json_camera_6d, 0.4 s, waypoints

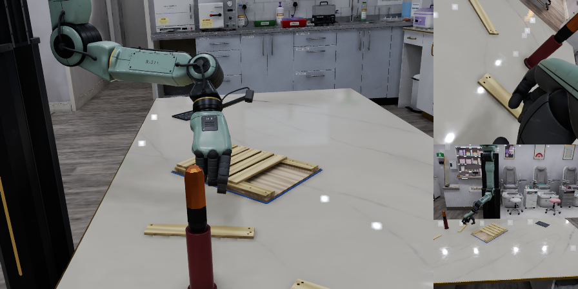R 9 93 935, 5 94 33, 2 33 -94, 29, tips 22 23 129, 22 90 130, 8 52 89, -13 48 79. Base. Camera 445, -5 -95 -32
{"arm": {"position": [0.009, 0.093, 0.935], "rotation": [0.999, -0.054, 0.005, 0.022, 0.329, -0.944], "gripper": 0.029, "thumb": [0.022, 0.023, 0.129], "index": [0.022, 0.090, 0.130], "middle": [0.008, 0.052, 0.089], "ring": [-0.013, 0.048, 0.079]}, "base": [0.000, 0.000, 0.000]}

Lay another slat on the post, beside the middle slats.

{"arm": {"position": [-0.013, 0.143, 0.863], "rotation": [0.984, 0.012, -0.177, -0.171, 0.322, -0.931], "gripper": 0.029, "thumb": [0.022, 0.022, 0.129], "index": [0.022, 0.090, 0.130], "middle": [0.008, 0.052, 0.090], "ring": [-0.013, 0.048, 0.080]}, "base": [0.000, 0.000, 0.000]}
